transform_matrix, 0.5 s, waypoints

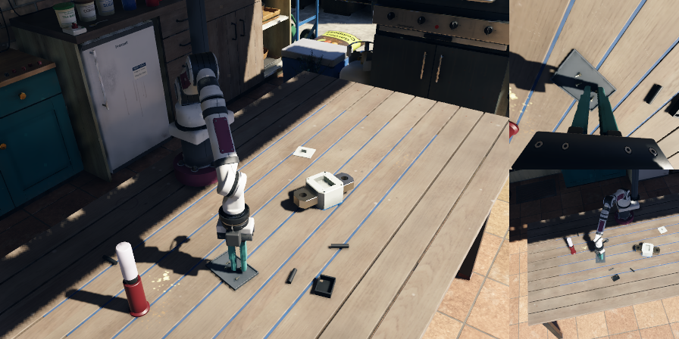R 382 -280 25, 0 0 -100, 88 48 0, 13. Camera 943 -900 860, -52 65 -56, 80 60 -4
matrix: -0.482 0.876 0.003 0.382 0.876 0.482 0.000 -0.280 -0.002 0.003 -1.000 0.025; gripper: 0.013

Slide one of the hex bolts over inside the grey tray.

matrix: -0.894 0.448 0.001 0.372 0.448 0.894 -0.002 -0.291 -0.002 -0.001 -1.000 0.025; gripper: 0.009
